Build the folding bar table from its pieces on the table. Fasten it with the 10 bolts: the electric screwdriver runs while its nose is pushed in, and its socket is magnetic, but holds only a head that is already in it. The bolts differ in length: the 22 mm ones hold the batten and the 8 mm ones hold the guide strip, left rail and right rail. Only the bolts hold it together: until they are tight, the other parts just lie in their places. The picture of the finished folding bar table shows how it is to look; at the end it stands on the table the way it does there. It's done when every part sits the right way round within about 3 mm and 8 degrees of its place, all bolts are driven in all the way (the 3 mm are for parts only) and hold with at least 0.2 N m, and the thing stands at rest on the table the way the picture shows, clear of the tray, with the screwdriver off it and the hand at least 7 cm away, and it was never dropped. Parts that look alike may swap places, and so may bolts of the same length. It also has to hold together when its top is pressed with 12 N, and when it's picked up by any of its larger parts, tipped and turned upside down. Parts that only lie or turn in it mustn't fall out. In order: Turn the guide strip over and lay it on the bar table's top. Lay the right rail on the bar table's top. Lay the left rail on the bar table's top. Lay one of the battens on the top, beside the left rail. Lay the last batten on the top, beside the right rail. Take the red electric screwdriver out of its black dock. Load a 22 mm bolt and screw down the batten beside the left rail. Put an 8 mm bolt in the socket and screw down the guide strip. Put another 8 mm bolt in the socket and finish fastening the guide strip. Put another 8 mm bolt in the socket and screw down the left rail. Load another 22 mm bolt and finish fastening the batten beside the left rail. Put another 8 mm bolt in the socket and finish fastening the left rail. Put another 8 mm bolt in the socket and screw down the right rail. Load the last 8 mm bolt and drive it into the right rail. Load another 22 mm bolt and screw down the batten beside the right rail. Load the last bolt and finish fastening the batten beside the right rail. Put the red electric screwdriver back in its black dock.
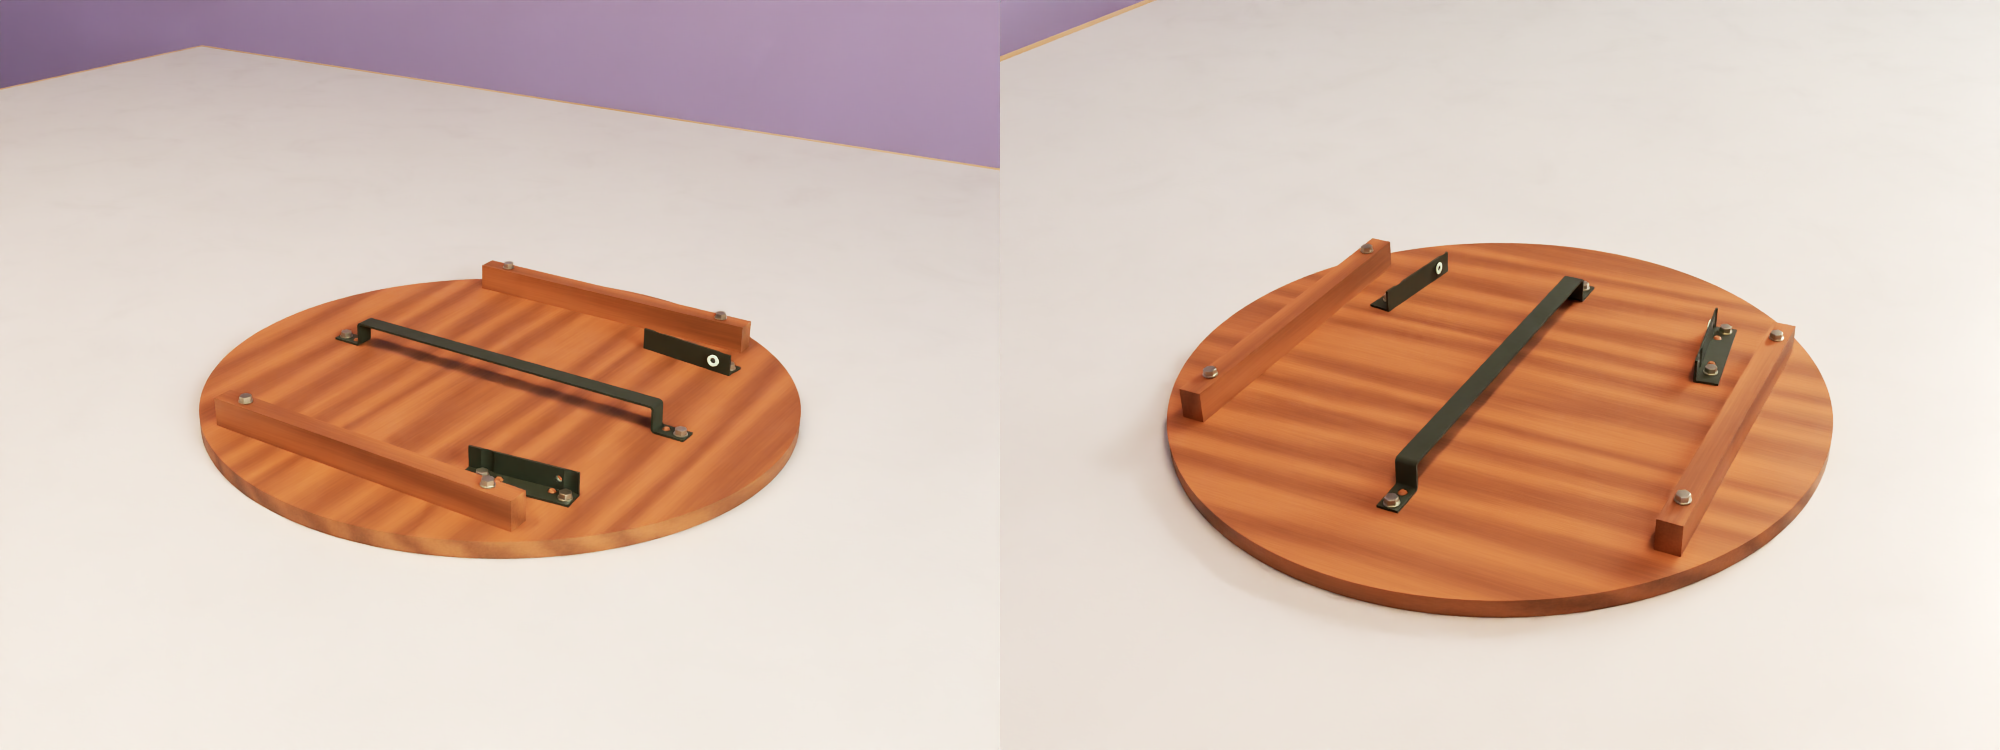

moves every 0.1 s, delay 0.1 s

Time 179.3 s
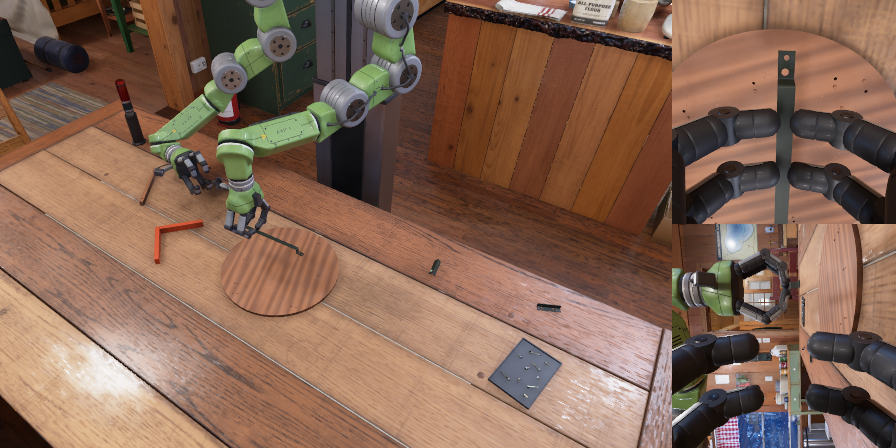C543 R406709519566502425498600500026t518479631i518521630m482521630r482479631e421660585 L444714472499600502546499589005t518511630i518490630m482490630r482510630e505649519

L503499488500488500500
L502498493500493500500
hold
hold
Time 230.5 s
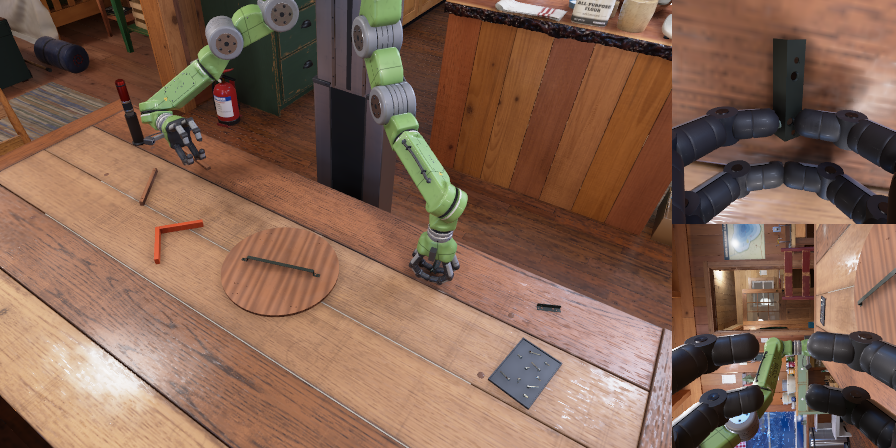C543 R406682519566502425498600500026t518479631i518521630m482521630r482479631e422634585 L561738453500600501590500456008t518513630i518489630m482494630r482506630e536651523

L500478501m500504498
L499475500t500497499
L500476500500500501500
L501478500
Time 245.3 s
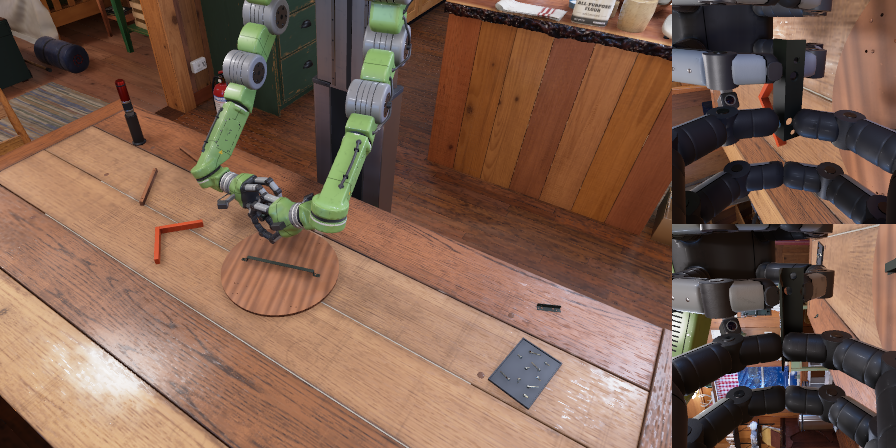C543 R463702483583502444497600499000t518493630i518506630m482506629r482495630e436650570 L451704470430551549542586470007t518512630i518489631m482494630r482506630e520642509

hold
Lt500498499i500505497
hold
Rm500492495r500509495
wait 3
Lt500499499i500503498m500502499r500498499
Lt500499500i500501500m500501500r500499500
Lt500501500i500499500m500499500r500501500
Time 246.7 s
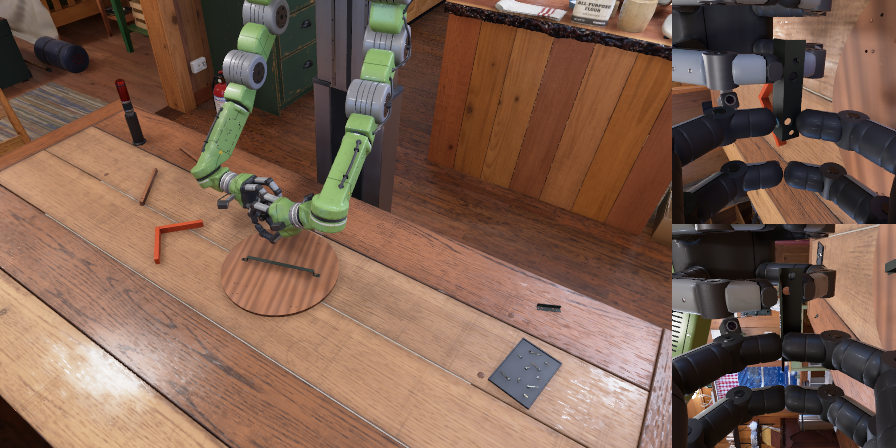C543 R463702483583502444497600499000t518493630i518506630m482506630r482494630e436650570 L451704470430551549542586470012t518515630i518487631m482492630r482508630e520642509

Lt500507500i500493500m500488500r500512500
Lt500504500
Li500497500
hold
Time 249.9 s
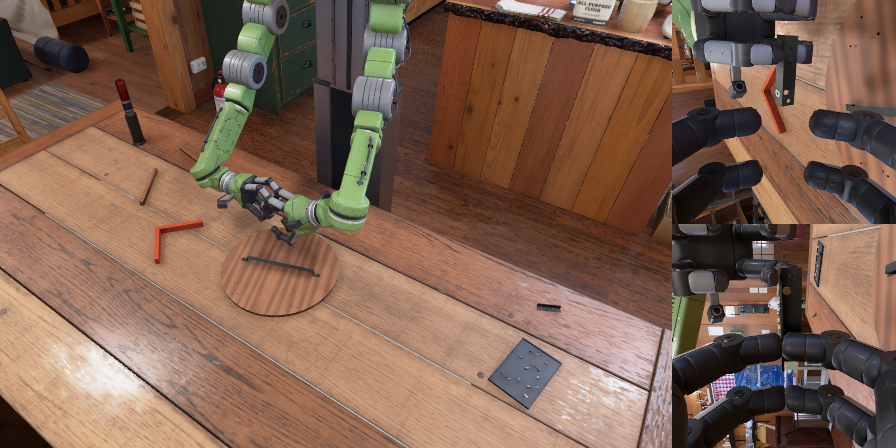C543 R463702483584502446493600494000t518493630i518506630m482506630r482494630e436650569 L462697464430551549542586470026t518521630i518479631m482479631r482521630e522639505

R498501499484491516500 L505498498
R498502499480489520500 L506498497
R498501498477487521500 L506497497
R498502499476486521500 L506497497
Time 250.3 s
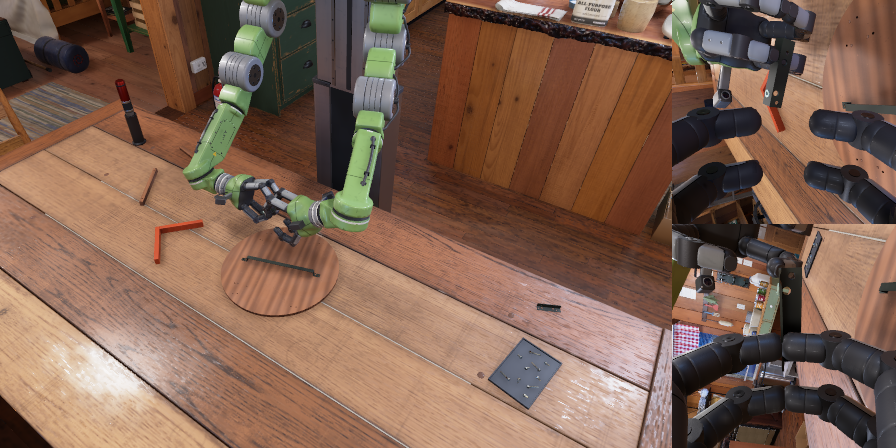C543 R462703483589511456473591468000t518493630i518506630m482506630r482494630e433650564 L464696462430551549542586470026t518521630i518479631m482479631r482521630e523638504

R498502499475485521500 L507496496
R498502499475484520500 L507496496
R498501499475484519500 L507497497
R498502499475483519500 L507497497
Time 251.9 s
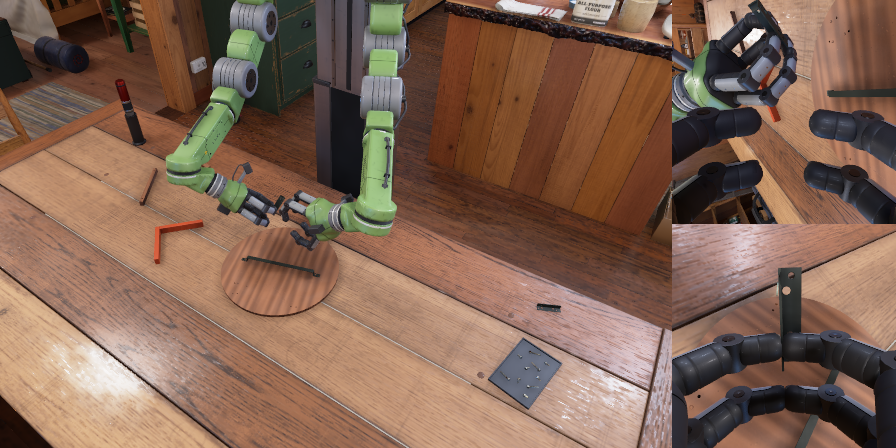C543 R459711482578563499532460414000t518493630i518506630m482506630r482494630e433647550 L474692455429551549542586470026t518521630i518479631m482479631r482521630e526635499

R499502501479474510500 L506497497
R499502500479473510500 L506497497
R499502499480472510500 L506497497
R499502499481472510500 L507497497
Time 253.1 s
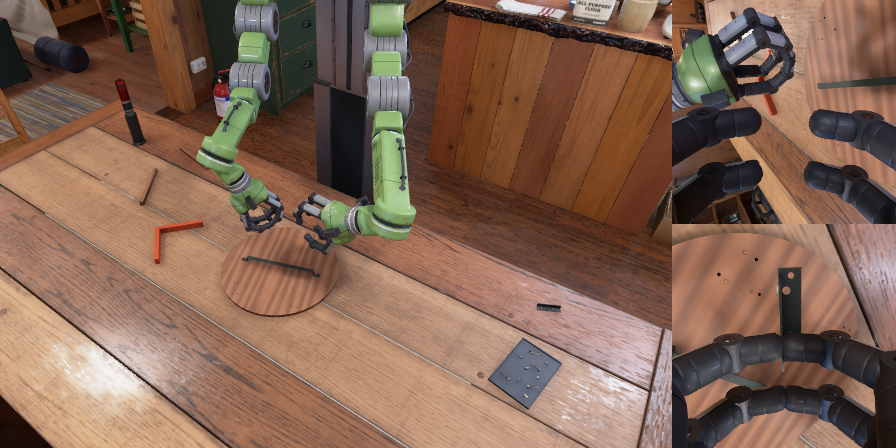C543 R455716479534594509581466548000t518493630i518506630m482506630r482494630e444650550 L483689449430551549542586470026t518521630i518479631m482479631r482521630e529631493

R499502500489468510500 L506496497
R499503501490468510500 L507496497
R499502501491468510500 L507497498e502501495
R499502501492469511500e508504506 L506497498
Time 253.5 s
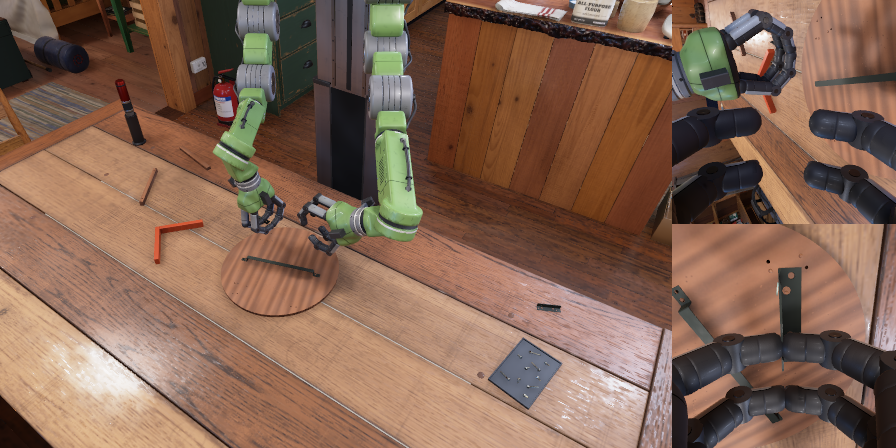C543 R454717478517598506553486584000t518493630i518506630m482506630r482494630e448652553 L486688447430551549542586470026t518521630i518479631m482479631r482521630e530630491

R499502501494474509500 L505497498e501503496
R499501500495478507500e505499504 L504497498
R499503502497484505500 L502499500e501505498
R499499500497490504500 L501497500
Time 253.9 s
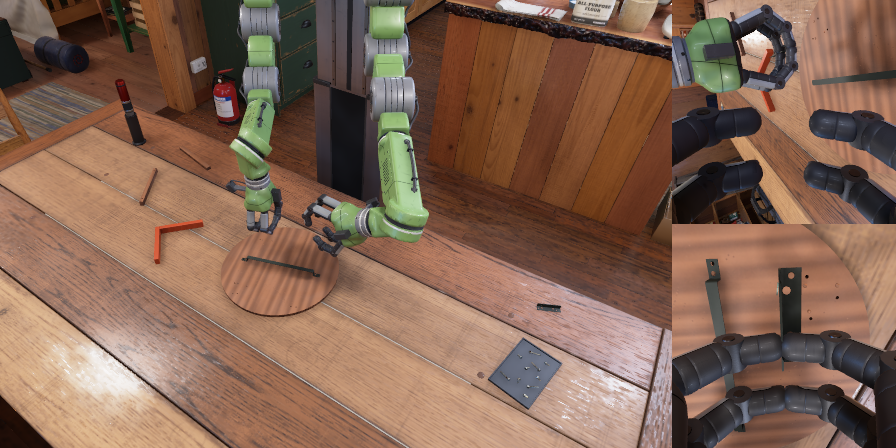C543 R454718478504600502524497597000t518493630i518506630m482506630r482494630e450654555 L488688446430551549542586470026t518521630i518479631m482479631r482521630e531631490

hold
R500498501499499501500
L500499501
hold
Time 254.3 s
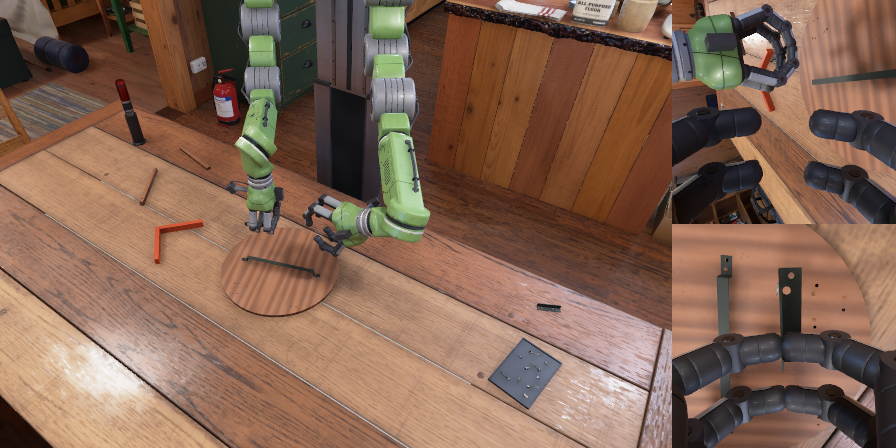C543 R454718477501600500515500599000t518493630i518506630m482506630r482494630e450655556 L488687445430551549542586470026t518521630i518479631m482479631r482521630e531631490

hold
R500500501
hold
hold
hold
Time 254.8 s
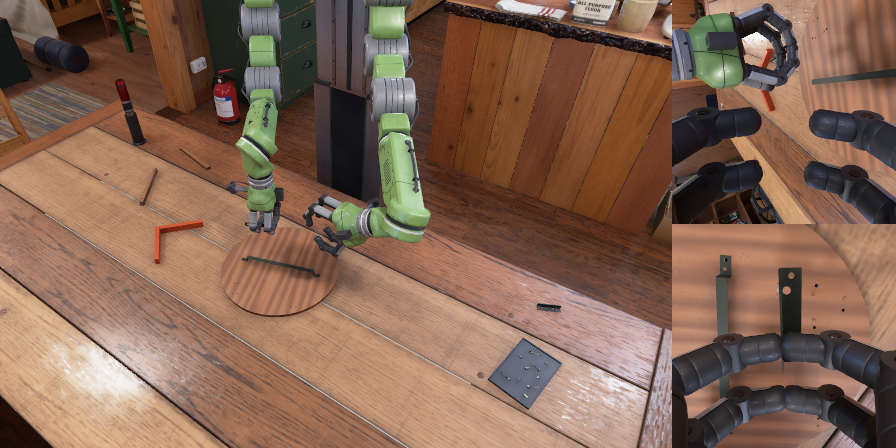C543 R454718477500600500515500599000t518493630i518506630m482506630r482494630e450655556 L488687445430551549542586470026t518521630i518479631m482479631r482521630e531631490

hold
R500499501
hold
hold
hold
Ri500492496
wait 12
Ri500492495
hold
hold
hold
hold
hold
hold
hold
hold
hold
hold
hold
R500501502
R501504502
R502509503
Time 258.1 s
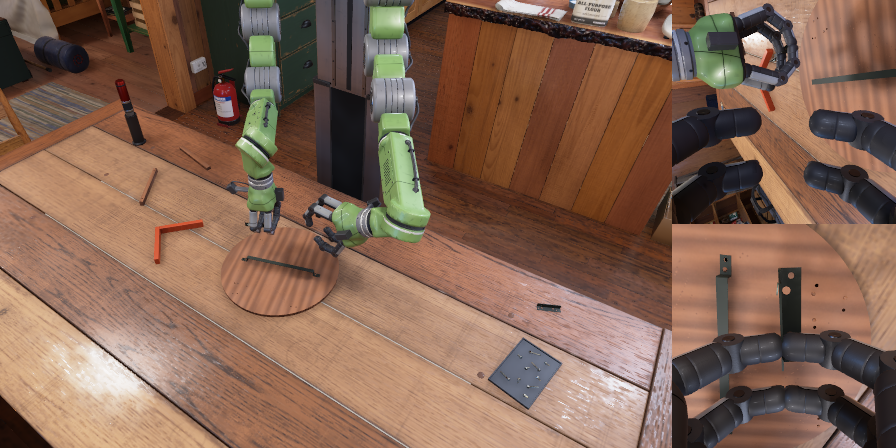C543 R454719477500600500515500599000t518493630i518506630m482506630r482494630e450655556 L488687445430551549542586470026t518521630i518479631m482479631r482521630e531631490

R504514504501500500500
R506520505
R506523505501500500500
R506524505
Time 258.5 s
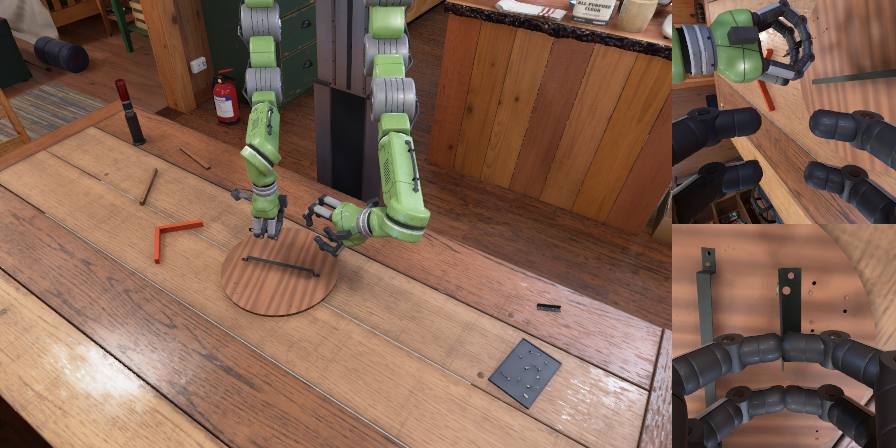C543 R456726479500600501515498599000t518493630i518506630m482506630r482494630e451655556 L488687445430551549542586470026t518521630i518479631m482479631r482521630e531631490

R506522505500500500500
R506519505500500500500
R504513503
R502507502500500500500
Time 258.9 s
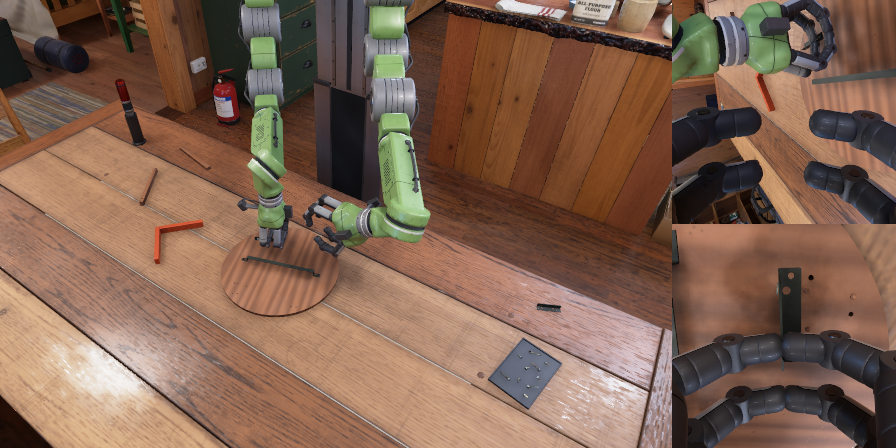C543 R458735480500600503515497599000t518493630i518506630m482506630r482494630e452656555 L488687445430551549542586470026t518521630i518479631m482479631r482521630e531631490

R501502502
hold
hold
hold
hold
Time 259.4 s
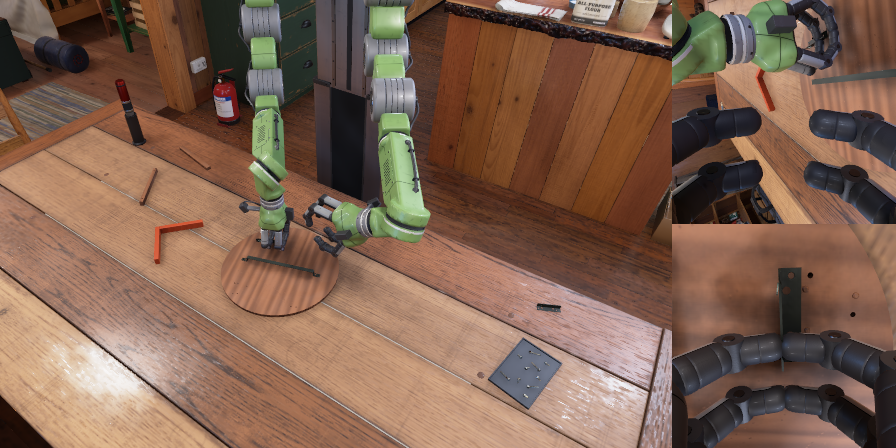C543 R459736480500600503515497599000t518493630i518506630m482506630r482494630e452656555 L488687445430551549542586470026t518521630i518479631m482479631r482521630e531631490

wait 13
R500500502
R500500503
R501501505
R502502507
R502502507
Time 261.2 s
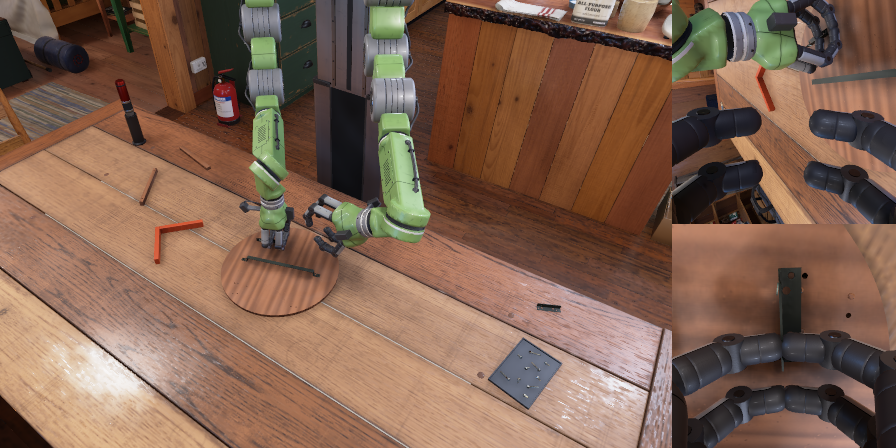C543 R459737481500600503515497599000t518493630i518506630m482506630r482494630e452656556 L488687445430551549542586470026t518521630i518479631m482479631r482521630e531631490

R501501505
hold
R500500502
hold
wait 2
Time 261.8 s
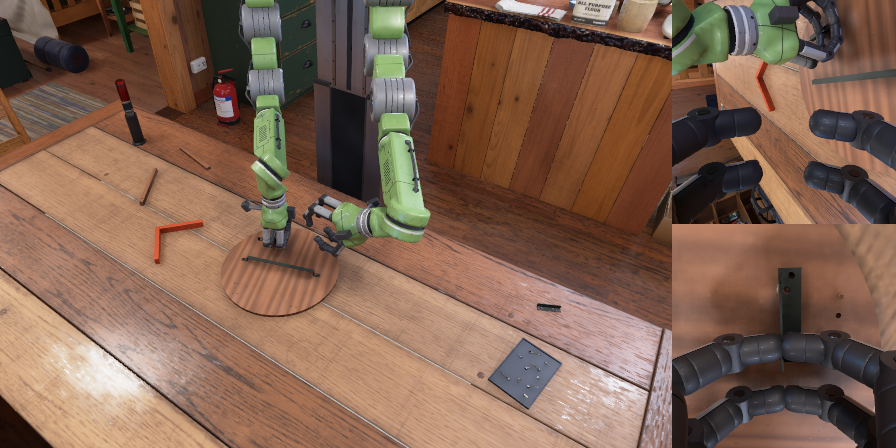C543 R459737483500600503515497599000t518493630i518506630m482506630r482494630e452657557 L488687445430551549542586470026t518521630i518479631m482479631r482521630e531631490

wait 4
R500500502
R500501502
R500502502
hold
R500500501
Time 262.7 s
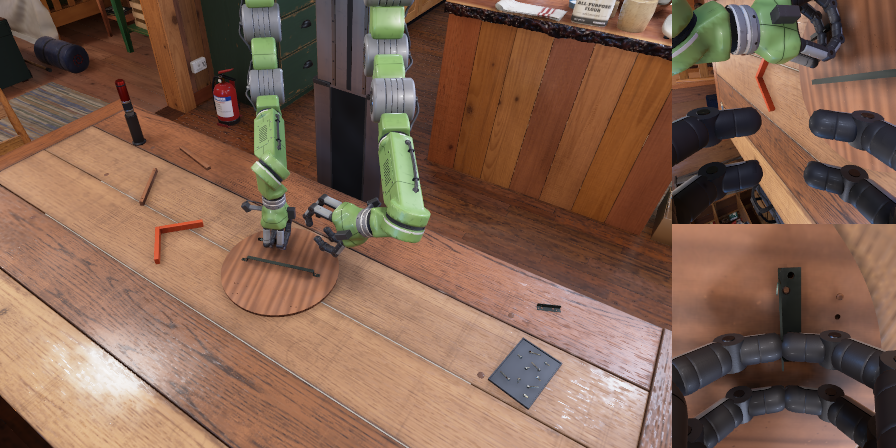C543 R460738483500600503515497599000t518493630i518505630m482506630r482494630e452657557 L488687445430551549542586470026t518521630i518479631m482479631r482521630e531631490

R500500501
hold
R500500502
R500500502
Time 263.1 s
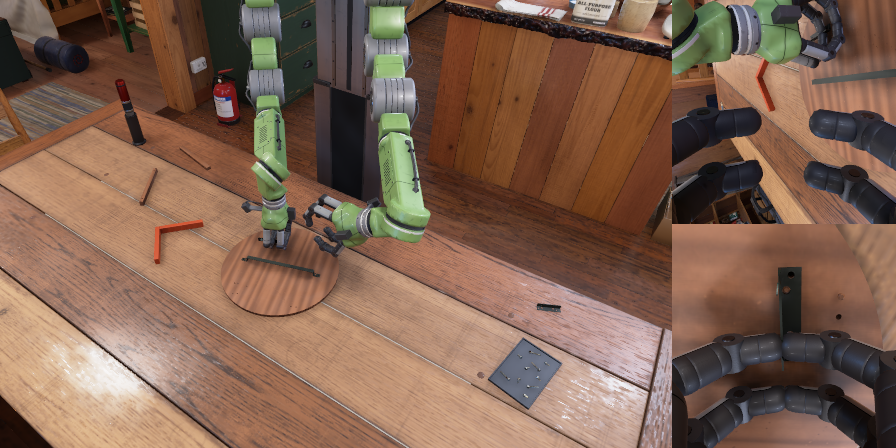C543 R460738483500600503515497599000t518493630i518505630m482506630r482494630e452657557 L488687445430551549542586470026t518521630i518479631m482479631r482521630e531631490

hold
R499500502
hold
R499501501
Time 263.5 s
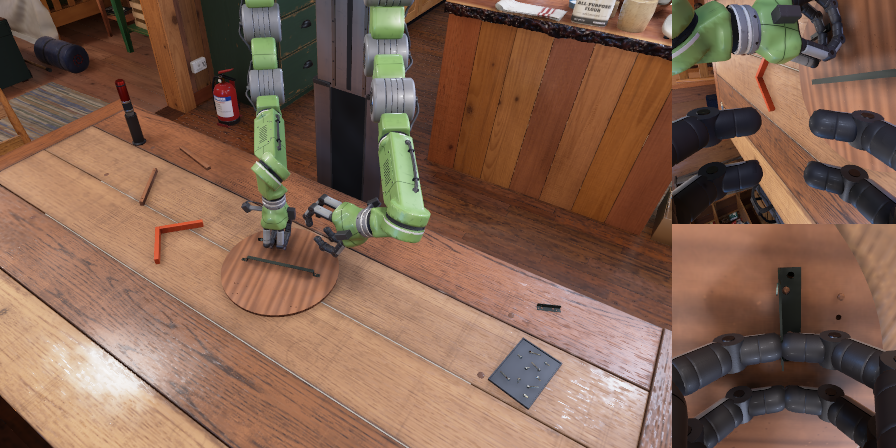C543 R460738483500600503515497599000t518493630i518505630m482506630r482495630e452657557 L488687445430551549542586470026t518521630i518479631m482479631r482521630e531631490

Ri500492495
hold
hold
hold
hold
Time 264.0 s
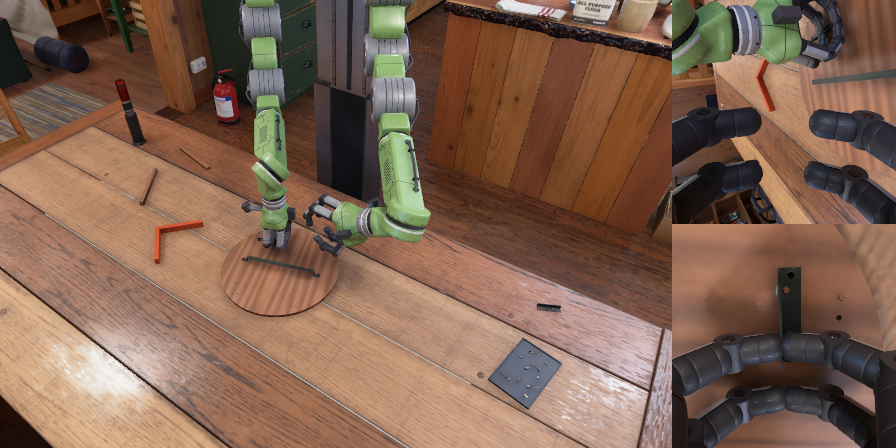C543 R459738483500600503515497599000t518493630i518505630m482506630r482495630e452657557 L488687445430551549542586470026t518521630i518479631m482479631r482521630e531631490

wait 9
R500500501
R500499501
hold
hold
hold
hold
hold
hold
hold
hold
Rt500502499i500496498m500496498r500504498
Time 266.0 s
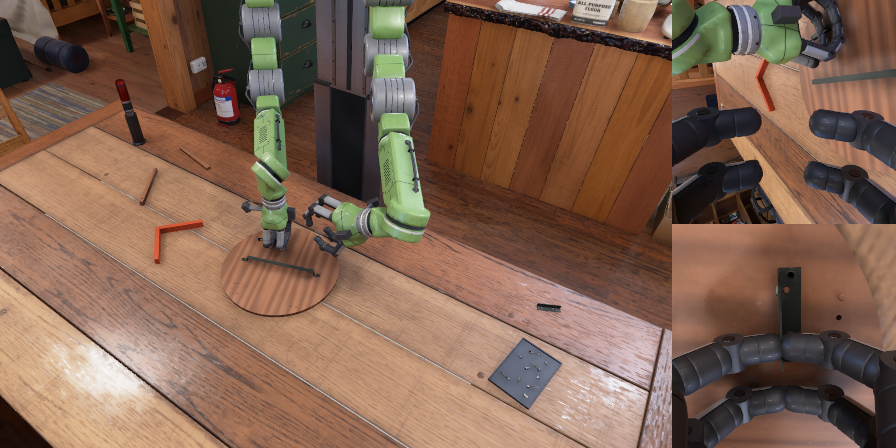C543 R460738483500600503515497599000t518493630i518505630m482506630r482495630e452657557 L488687445430551549542586470026t518521630i518479631m482479631r482521630e531631490

Rt500499500i500500501m500500501r500500501
Ri500501500m500501500r500499500
Rt500498500i500502500m500502500r500498500
Rt500496500i500505500m500504500r500495500
Rt500493500i500509500m500508500r500491500
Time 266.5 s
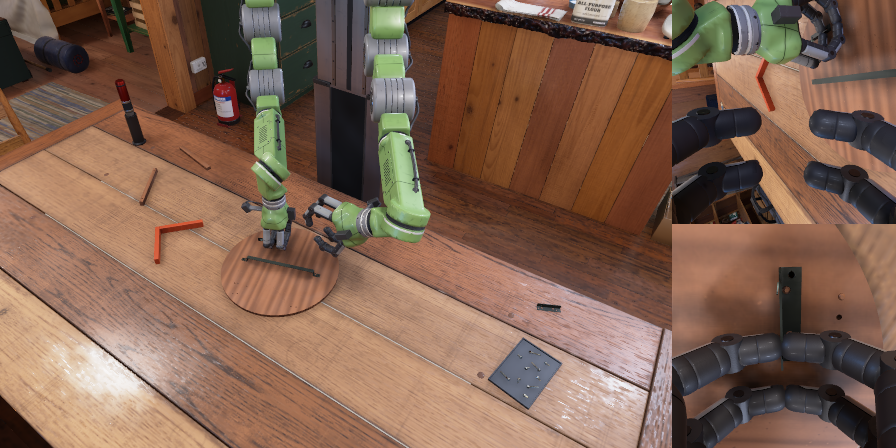C543 R460738483500600503515497599000t518492630i518506630m482507630r482494630e452657557 L488687445430551549542586470026t518521630i518479631m482479631r482521630e531631490

hold
hold
hold
hold
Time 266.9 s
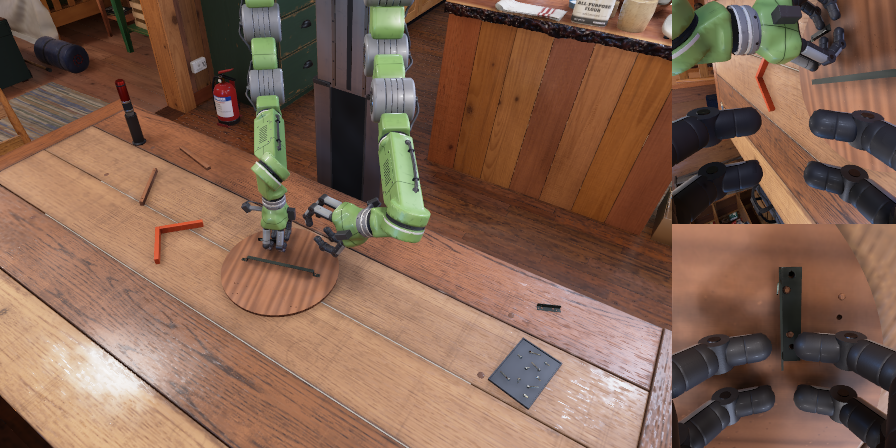C543 R460738483500600503515497599014t518485630i518515630m482514630r482485630e452657557 L488687445430551549542586470026t518521630i518479631m482479631r482521630e531631490

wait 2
R500498501
R500496501
R500492501
R500488501
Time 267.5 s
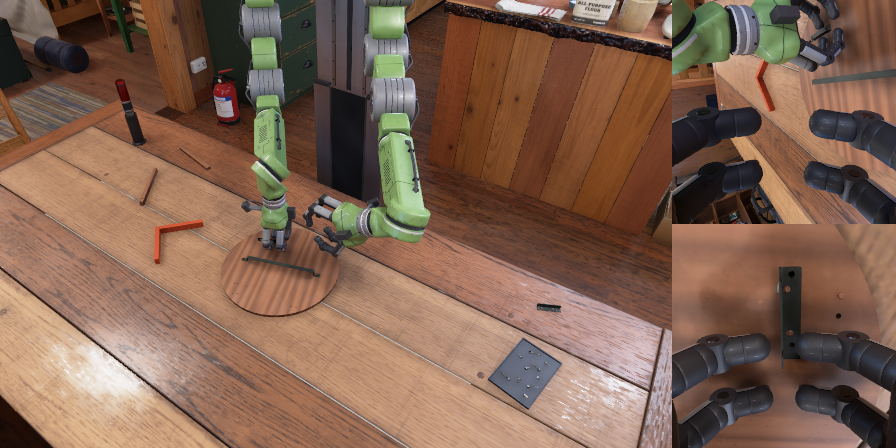C543 R460737483500600502515497599014t518485630i518515630m482515630r482485630e452657558 L488687445430551549542586470026t518521630i518479631m482479631r482521630e531631490

R500481501
R499474501
R500471502
R500470501501500500500
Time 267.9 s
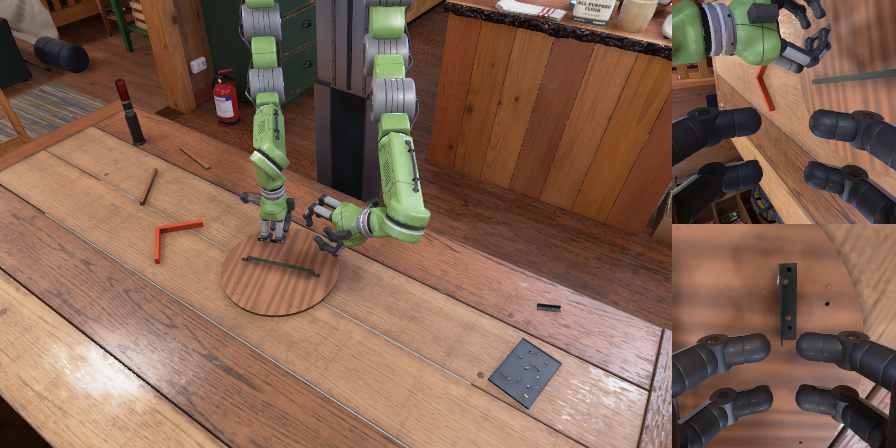C543 R460727483501600502515498599014t518485630i518515630m482515630r482485630e452657559 L488687445430551549542586470026t518521630i518479631m482479631r482521630e531631490

R500475501
R500482500
R500491501
hold
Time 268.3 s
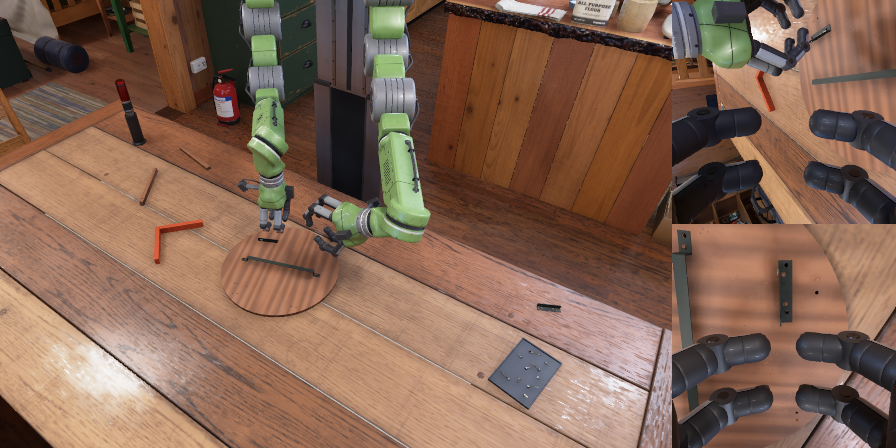C543 R460720483500600503515497599014t518485630i518515630m482515630r482485630e452656559 L488687445430551549542586470026t518521630i518479631m482479631r482521630e531631490

hold
hold
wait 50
B499503500
B496509500
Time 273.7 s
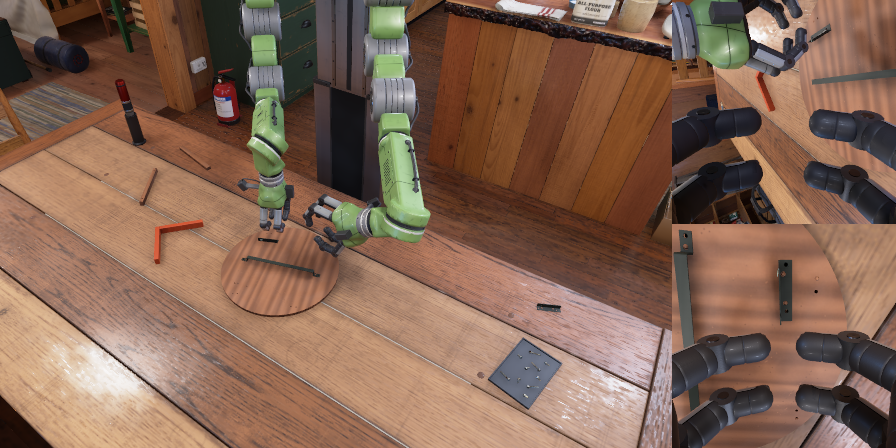C543 R460720483501600503515497599014t518485630i518515630m482515630r482485630e452655559 L488687445430551549542586470026t518521630i518479631m482479631r482521630e531631490

R500499501 B492517500
B489525500
B485533500
B482540500
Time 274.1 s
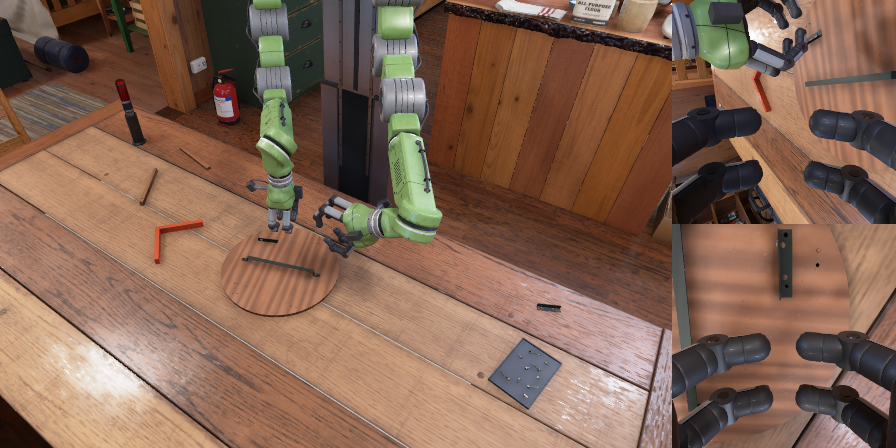C543 R467720481501600503515497599014t518485630i518515630m482515630r482485630e459656558 L496687444430552549542586470026t518521630i518479631m482479631r482521630e537631489

B479546500
B477552500
B476556500
B474559500
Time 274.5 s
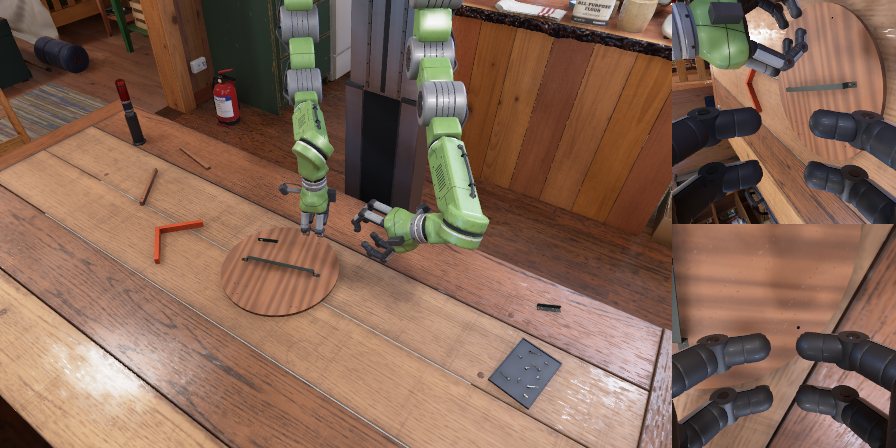C543 R492720477501600503515497599014t518485630i518515630m482515630r482485630e485655553 L521687439430551549542586470026t518521630i518479631m482479631r482521630e564631484

B474559500
B473561500
B473560501
B474558501
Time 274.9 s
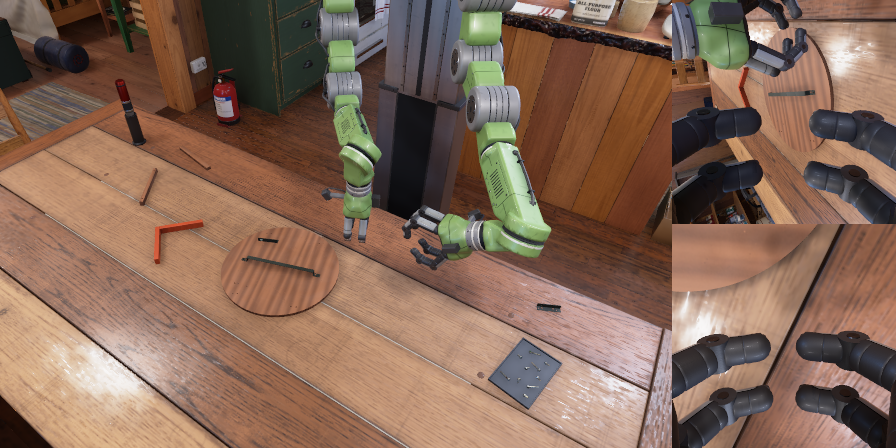C543 R519720471500600503515497599014t518485630i518515630m482515630r482485630e512655547 L548687434430551549542586470026t518521630i518479631m482479631r482521630e591631479

B475555500
B477552500
B479547500
B482540500
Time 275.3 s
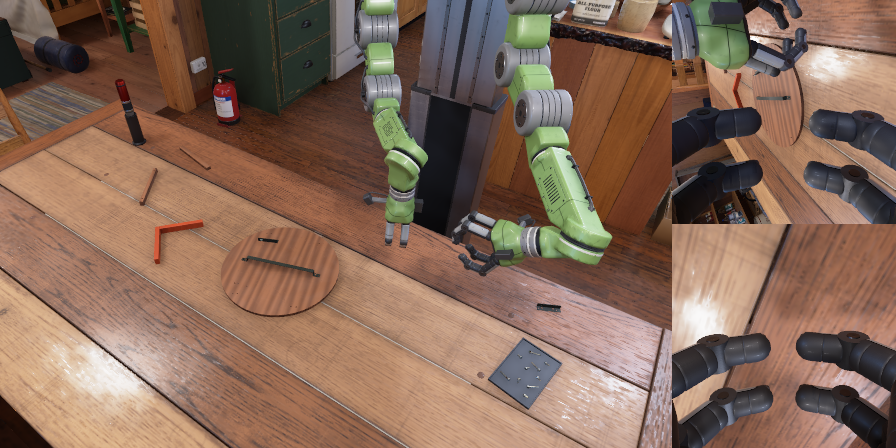C543 R541720468500600503515497599014t518485630i518515630m482515630r482485630e530655544 L569687430429551549542586470026t518521630i518479631m482479631r482521630e609631475

B486533500
B489525500
B492518500
B496509500
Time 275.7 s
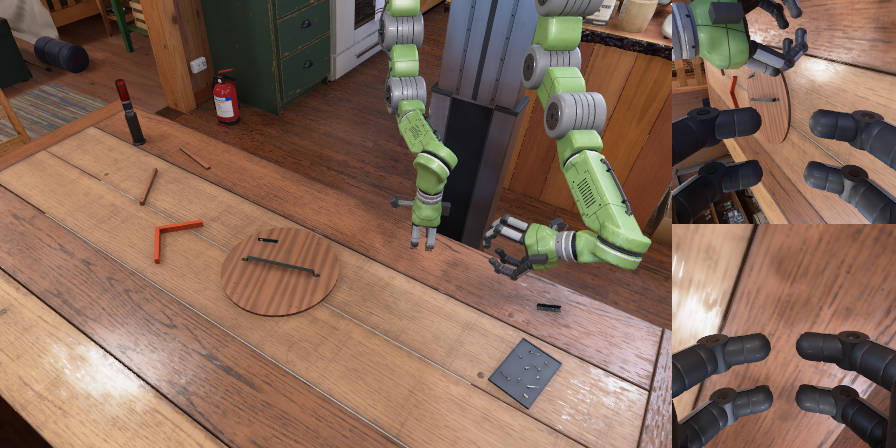C543 R554720465500600503515497599014t518485630i518515630m482515630r482485630e545656541 L583687427429551549542586470026t518521630i518479631m482479631r482521630e624631472

hold
hold
hold
hold
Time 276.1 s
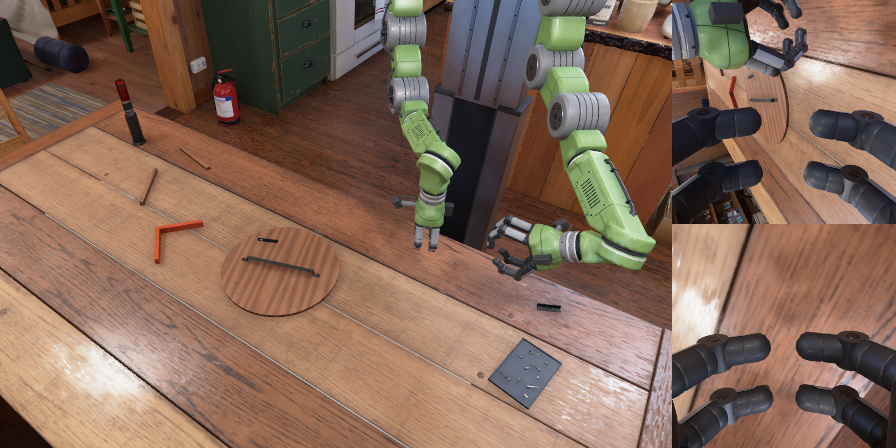C543 R555720465501600503515497599014t518485630i518515630m482515630r482485630e548656541 L584687427430551549542586470026t518521630i518479631m482479631r482521630e627631472

hold
hold
hold
hold
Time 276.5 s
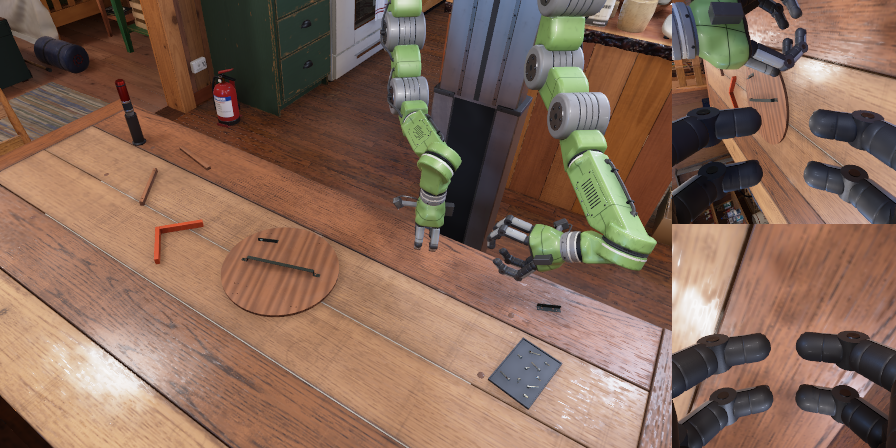C543 R556720465500600503515497599014t518485630i518515630m482515630r482485630e548655541 L584687427429551549542586470026t518521630i518479631m482479631r482521630e627631472

hold
hold
hold
hold
